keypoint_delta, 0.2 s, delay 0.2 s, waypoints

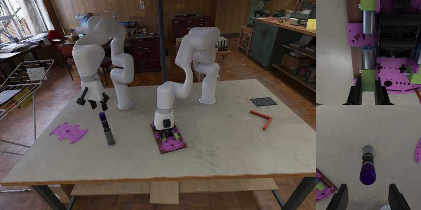R -339 448 700, 0 100 0, -93 0 35, 60. L -17 646 667, -7 99 -13, 96 11 26, 18. Camera 724, -4 55 83, 100 8 0

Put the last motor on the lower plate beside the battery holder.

R501500500499500500499500499 L500514501484498494518502504
